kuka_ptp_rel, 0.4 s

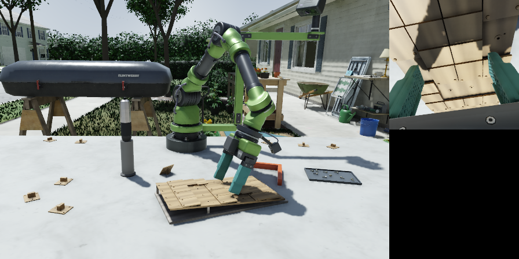R joints -36 41 -16 93 -33 59 91, 454 109 46, 13 -38 -91, 95 32 0, 82. Camera 1157 4 359, -97 2 -24, 2 100 1

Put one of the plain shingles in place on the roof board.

PTP_REL {A1 7.96, A2 -5.01, A3 -0.57, A4 -0.06, A5 2.74, A6 3.44, A7 -8.72}
GRIP(42.1)
